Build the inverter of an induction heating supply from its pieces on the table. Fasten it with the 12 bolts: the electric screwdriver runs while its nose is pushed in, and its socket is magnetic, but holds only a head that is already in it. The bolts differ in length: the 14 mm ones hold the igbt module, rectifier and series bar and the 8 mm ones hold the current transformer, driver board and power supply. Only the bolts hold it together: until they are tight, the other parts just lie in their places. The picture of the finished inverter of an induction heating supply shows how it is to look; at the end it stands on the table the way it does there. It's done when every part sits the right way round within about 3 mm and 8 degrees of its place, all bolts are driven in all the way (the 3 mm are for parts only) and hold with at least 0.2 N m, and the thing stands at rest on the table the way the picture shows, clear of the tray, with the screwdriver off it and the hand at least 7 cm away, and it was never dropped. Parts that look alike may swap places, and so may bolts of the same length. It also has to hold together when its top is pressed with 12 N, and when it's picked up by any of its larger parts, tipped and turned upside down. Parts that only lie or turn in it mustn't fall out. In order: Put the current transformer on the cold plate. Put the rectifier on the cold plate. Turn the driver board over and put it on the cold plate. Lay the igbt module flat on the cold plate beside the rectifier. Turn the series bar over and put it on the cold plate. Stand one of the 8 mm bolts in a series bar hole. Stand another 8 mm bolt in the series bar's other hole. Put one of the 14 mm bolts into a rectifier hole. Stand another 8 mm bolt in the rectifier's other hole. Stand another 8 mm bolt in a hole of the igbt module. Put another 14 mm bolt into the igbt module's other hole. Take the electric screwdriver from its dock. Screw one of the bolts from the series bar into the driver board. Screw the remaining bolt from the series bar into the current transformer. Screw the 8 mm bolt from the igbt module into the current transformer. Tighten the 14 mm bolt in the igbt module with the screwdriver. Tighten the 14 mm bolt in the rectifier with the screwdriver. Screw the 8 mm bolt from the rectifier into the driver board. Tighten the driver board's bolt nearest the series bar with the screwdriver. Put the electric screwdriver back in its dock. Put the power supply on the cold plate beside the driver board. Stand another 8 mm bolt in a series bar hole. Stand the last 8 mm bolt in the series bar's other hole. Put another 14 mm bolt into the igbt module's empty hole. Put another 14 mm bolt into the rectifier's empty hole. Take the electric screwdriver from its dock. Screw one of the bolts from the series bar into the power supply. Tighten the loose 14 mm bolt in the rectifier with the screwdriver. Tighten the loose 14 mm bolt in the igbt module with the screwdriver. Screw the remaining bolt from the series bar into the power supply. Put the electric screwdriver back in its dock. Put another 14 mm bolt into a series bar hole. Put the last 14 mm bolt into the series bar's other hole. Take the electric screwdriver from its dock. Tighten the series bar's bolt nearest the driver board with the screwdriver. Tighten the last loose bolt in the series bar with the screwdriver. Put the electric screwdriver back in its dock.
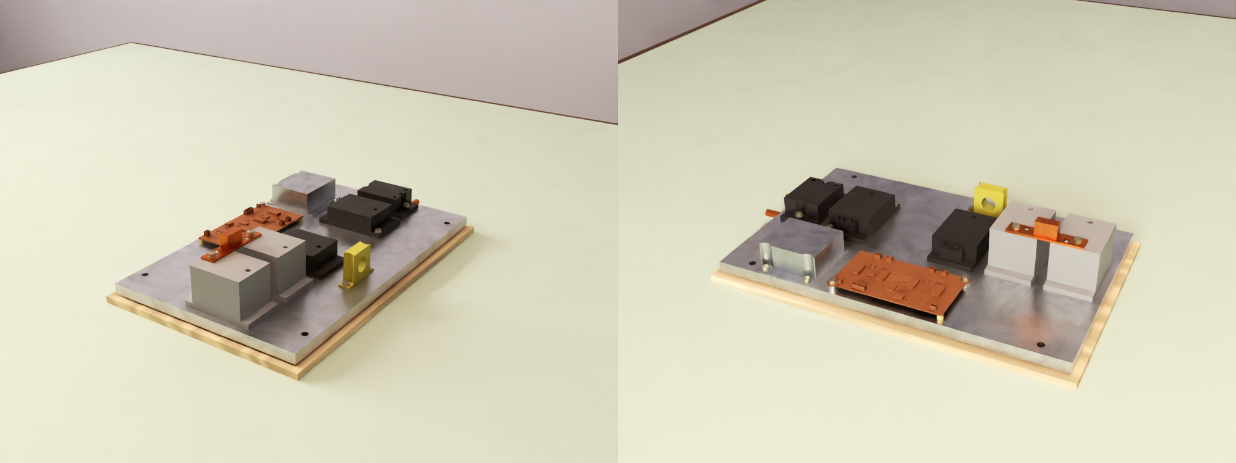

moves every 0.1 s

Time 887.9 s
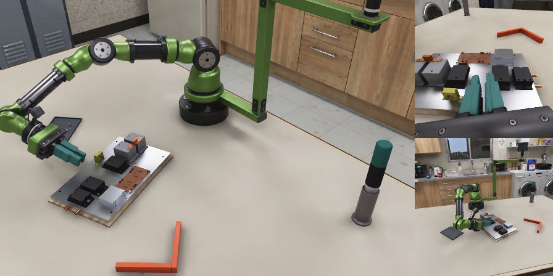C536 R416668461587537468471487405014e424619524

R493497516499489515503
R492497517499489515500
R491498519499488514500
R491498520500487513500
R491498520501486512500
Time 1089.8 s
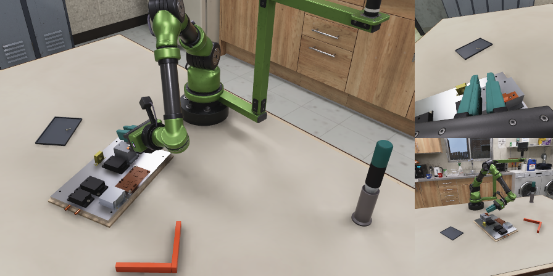C536 R441659481430539560564497577013e475577496

R493498505491487491504
R493499504491487491500
R492499504491487491500
R491498505491487491500
R491498506491486491500
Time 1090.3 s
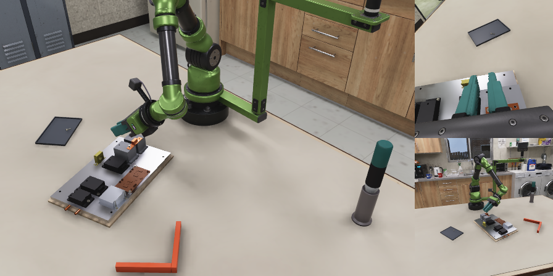C536 R436658483426559533542502591017e474565514

R491499506491486491500
R491499506491486491500
R490499506491486492500
R489500507492485492503
R488500507492485493500
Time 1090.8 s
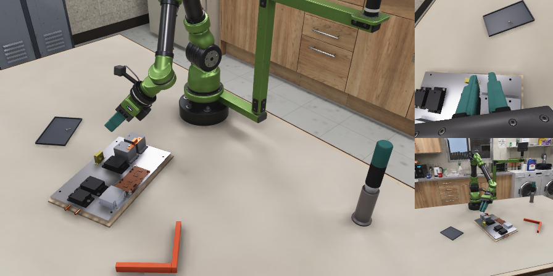C536 R431658487432573504518512598017e483556533

R488500508491485493500
R487500508492485493500
R486500508492484493497
R485500508492484493500
R485502510493484493500
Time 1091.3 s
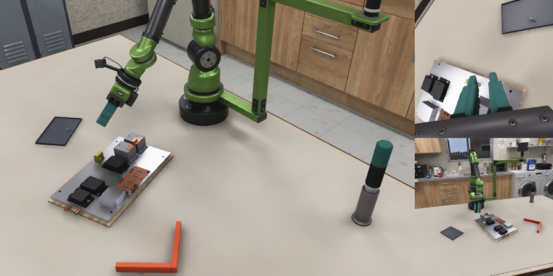C536 R423658492445580475493526596020e492554542

R483502511493483495507
R480501511493483496500
R478501512494483496500
R477503514496482496500
R474505517498482497500
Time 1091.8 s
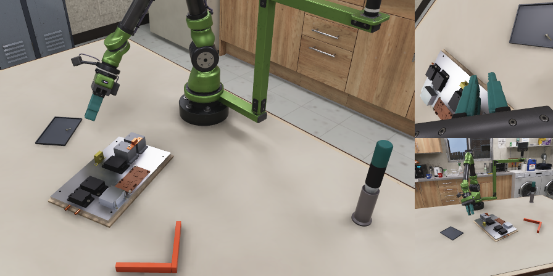C536 R413659498465580452466537586017e481555544

R472507519501482498503
R470508520504483499500
R469510520508484500500
R470512519512487500500e471513500
R473513517514489501500
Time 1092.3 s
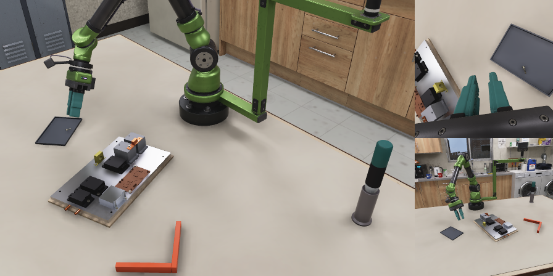C536 R397664509482586452443530576020e463561545

R477513515516492501500
R480515512517494501500
R482518510518496500500
R485521509517498500500
R489524507513499500500
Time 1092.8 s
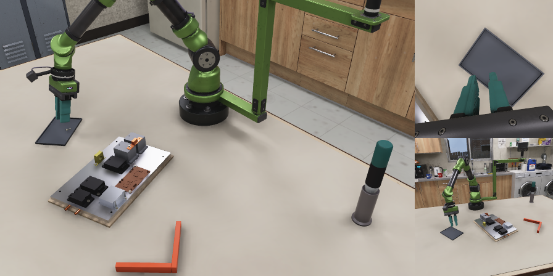C536 R386673516486597479434506575020e453568536

R493524505509499500500e487514477
R497520502505500500500
R499512500
hold
R500501500
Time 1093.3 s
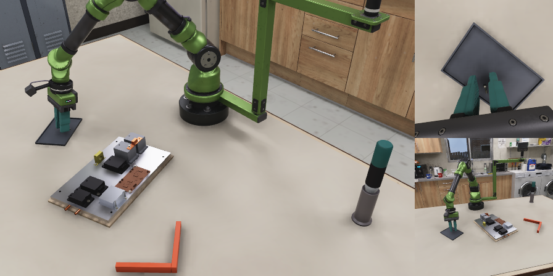C536 R384682517486598487434500575020e449573529

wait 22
R500500500500500500492
hold
hold
hold
hold
hold
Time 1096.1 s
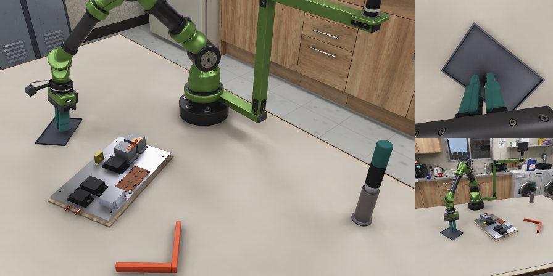C536 R384682517486598487434500575012e449573529

R500502500
R500505500500499500500e498503495
R500506500
R500504500
hold
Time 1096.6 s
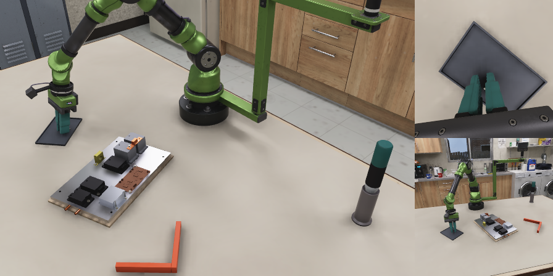C536 R384684517486598487433500574012e448574528

hold
hold
hold
hold
R500500500500500500488
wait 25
R500499500
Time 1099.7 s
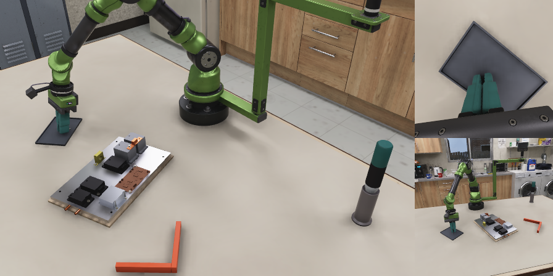C536 R384684517486598487433500574006e448574528

R501490500499499500500
R503479499498498500500
R508471497493495502500
R513469494488492503500
R517474493486491503500
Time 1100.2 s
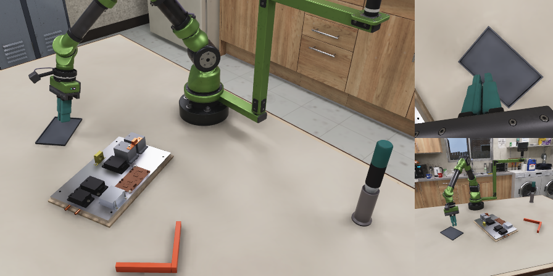C536 R388671515484595474427507568006e455567534

R519480492485490504500
R520483491485490504500
R521485491485490504500
R524487490484490504500
R526489490484489504500
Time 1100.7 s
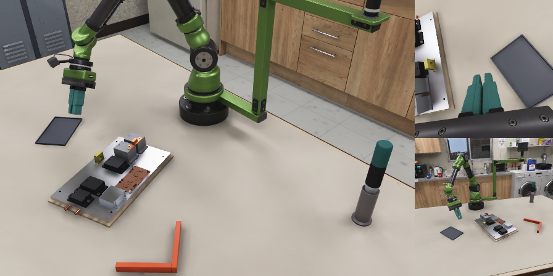C536 R400663510485582445415517550006e463561546

R527489489485489504500
R527490488485490504500
R528492488485490504500
R530492488484490504500
R530493487484489504500
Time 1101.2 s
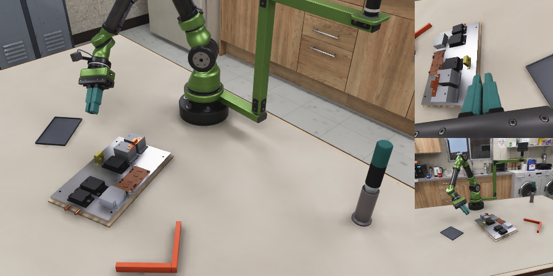C536 R416658504492562422406521527006e467560551

R530495487485489504500e493503503
R530496488485490503500
R530497488485490503500
R529498488485490504500e482509504
R528499489485489504500e478511500
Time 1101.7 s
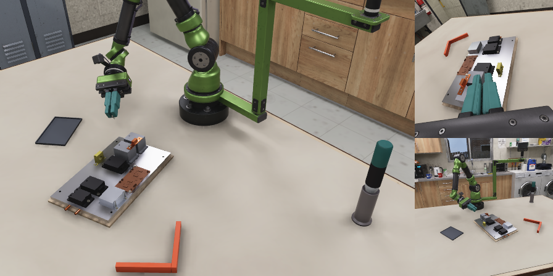C536 R432656497504538408402519503006e461563553

R527500490485489504500
R525500490485490504500
R522501491484491504500
R520503492484490504500
R519505493485490504500
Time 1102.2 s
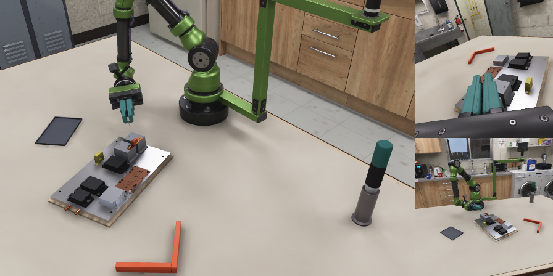C536 R444657493521511403402508480006e446573556

R518507492486490504500
R515510493488491503500
R512513494491493502500
R507512494
R503510495499499501500
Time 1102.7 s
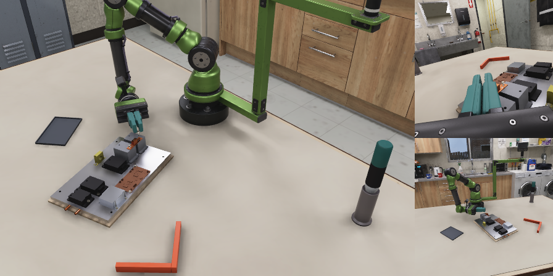C536 R450663489532496405405500468006e433588556

R501506498
hold
hold
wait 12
R500501499
R500503499
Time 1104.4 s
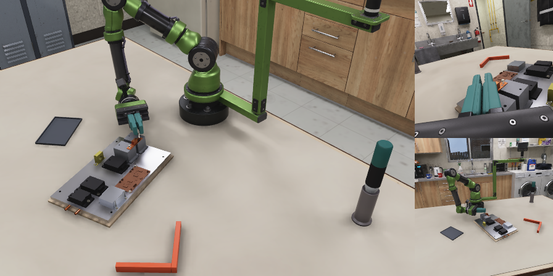C536 R450664489532497405405500468006e432589555

R500505499
R500506500
R500506500
R500505500
hold
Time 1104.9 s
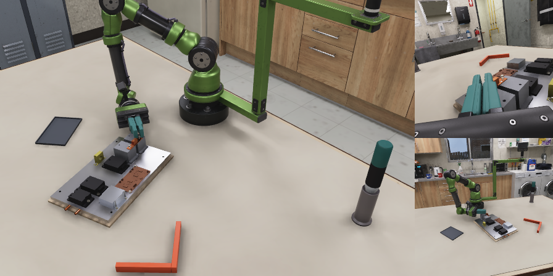C536 R450667489532496405405500468006e430592555

hold
hold
hold
hold
hold
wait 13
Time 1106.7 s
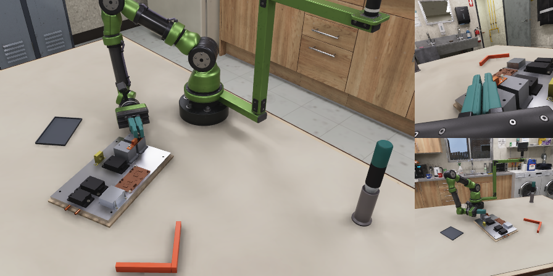C536 R450667489532496405405500468006e430592555

hold
hold
hold
hold
hold
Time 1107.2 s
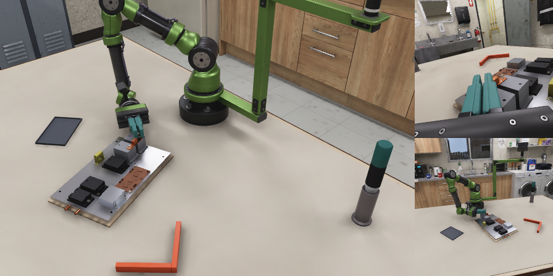C536 R450667489532496405405500468006e430592555

hold
hold
hold
hold
hold
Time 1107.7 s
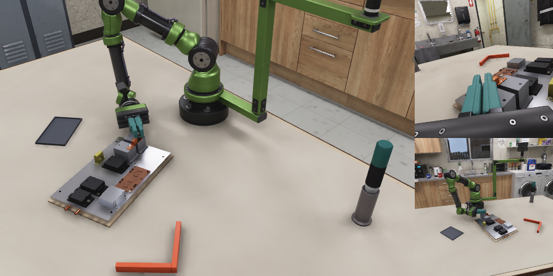C536 R450667489532496405405500468006e430592555

hold
hold
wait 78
R500500500500500500514
R500500500500500500507
hold
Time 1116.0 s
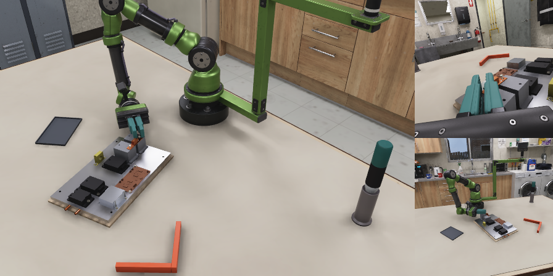C536 R450667489532496405405500468015e430592555

hold
hold
R499493500
R499482500
R497472491502500497500
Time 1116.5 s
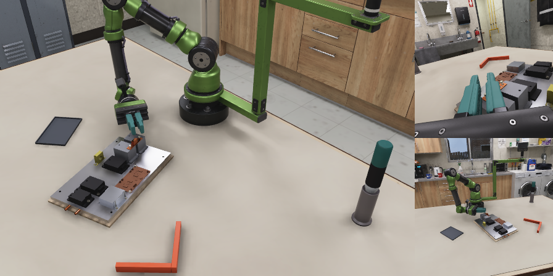C536 R450662488532497405405501468013e432588555

R495467477505501492504
R495472470507501488500
R496481471509502486507
R496488476510503485500
R497493481510503484500
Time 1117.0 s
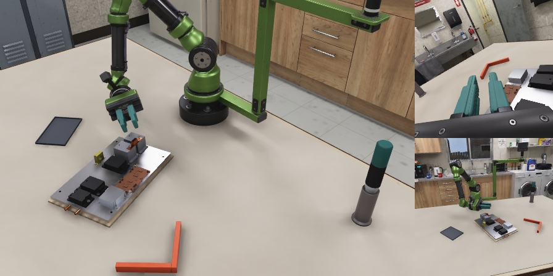C536 R448650474529505404408528474020e444574550

R498496488507502488500
R499498494
R499500499500501499500
hold
hold
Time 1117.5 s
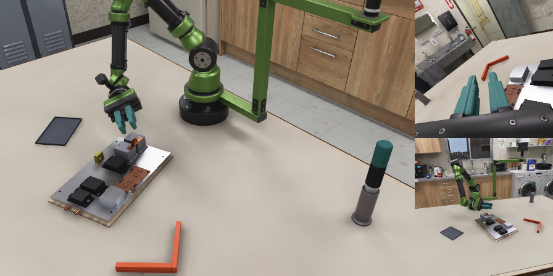C536 R447650472527507404410536477020e446573548

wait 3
R500499498501500499505
R500497492505502493500
R500496487508503487504
R499496485509504484500
R499496484509505484505
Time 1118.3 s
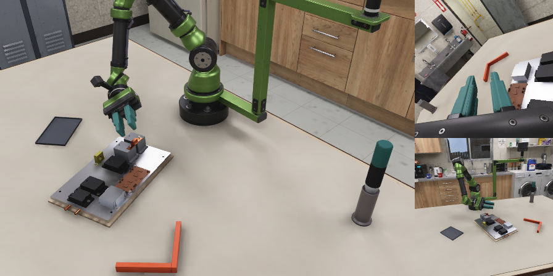C536 R447648467525512404416552484025e450570546

R499497484509505484500
R499497484509505484503
R499497485508506485500
R500497486508507485505
R501497486508507484500
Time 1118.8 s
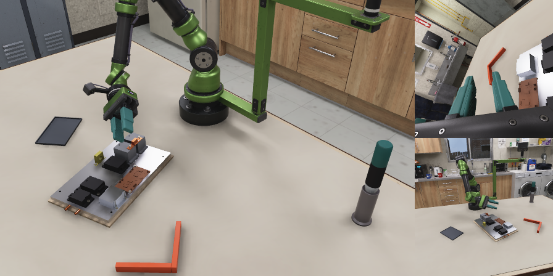C536 R446647459520521404434575503029e456566543

R501497486508507484500
R501498486508507485500
R503498487507507485504
R503498488507508484500
R503498488507508484500
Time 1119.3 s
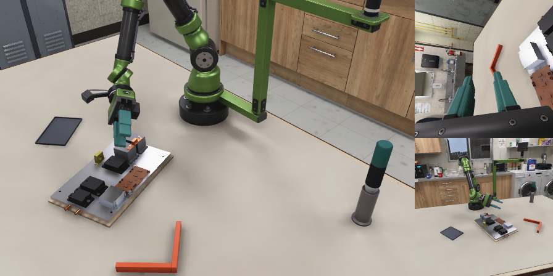C536 R448646452514530406461589522033e461562540

R504497488506508485500
R504498488506508485503
R505498489506508485500
R505498489506509485500
R506498490506509484500
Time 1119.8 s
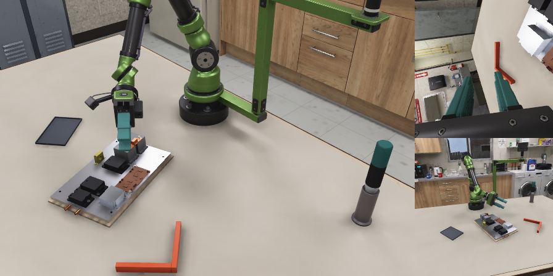C536 R450644445509537408492593536036e467560538

R507498490506509484503
R507498490505509485500
R507498491505510485500
R508498491505510485500
R509498492505510485503
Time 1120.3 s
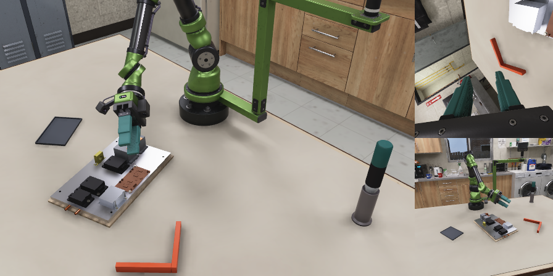C536 R454644440505544410525586544039e471558537

R509498492505509485500
R510498492505509485500
R511499493505510485500
R511498493505511485503
R511498493504511485500
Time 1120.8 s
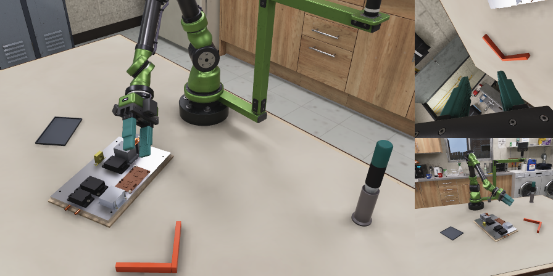C536 R459643436502552414556570544045e476557537

R511498494504510486500
R513498494504510486500
R513498495504511485504
R514498495504511485500
R513498495505511486500
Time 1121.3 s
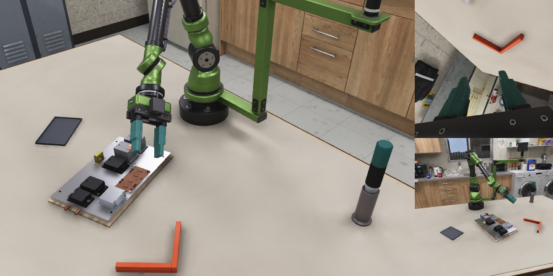C536 R466641433500558418581548534049e478557537

R514498495505511486500
R515498496504511486500
R516498496504511486500
R516498496504511486504
R516499497504512486500
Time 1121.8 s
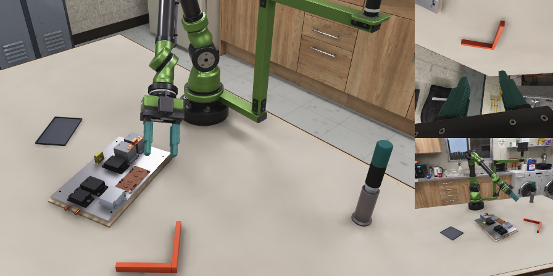C536 R474640431499564423596523518049e478557537

R517499497504512486505
R518498497504512486500
R518497497504512486500
R518498498505512486500
R518498498505512487503
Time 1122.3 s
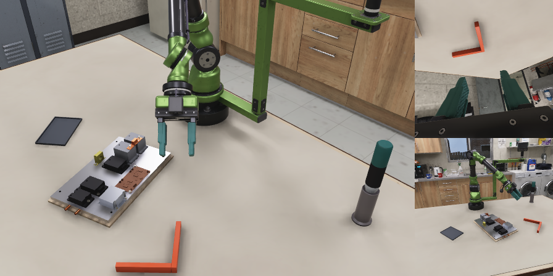C536 R483639429500571429600496496054e481556535

R520498498504512487500
R520497498504512487500
R520498499505512487500
R521498499505513487500
R521498499505513487500
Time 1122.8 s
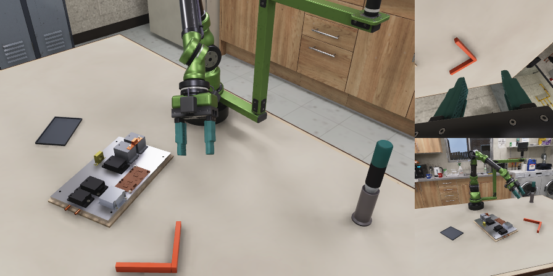C536 R493638429502576435594476474057e485556533

R521498499505513487500
R521498499505513487500
R522498499505512488500
R522498500505512488500
R522498500506513488500
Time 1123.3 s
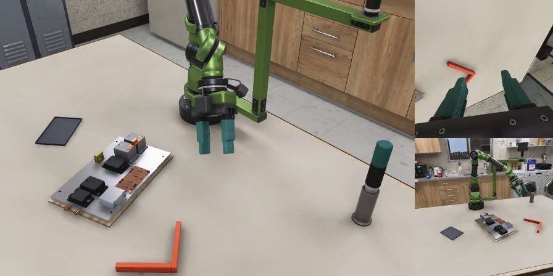C536 R506637428506581442574458448057e487556530

R523498501506513488500
R524498500506513489500
R524497500506514489500
R524497501506514489500
R524497501506514489500
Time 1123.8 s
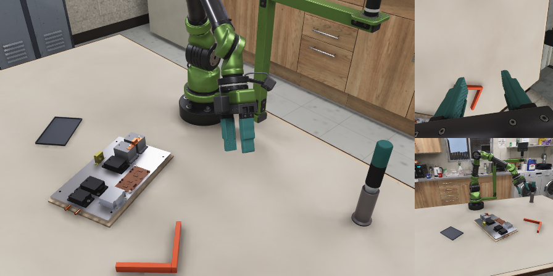C536 R519636429509586450548452427057e489557526

R525498500507513489500
R525498500507513489500
R525498501507514489500
R525497501507514490500
R525497501507514490500
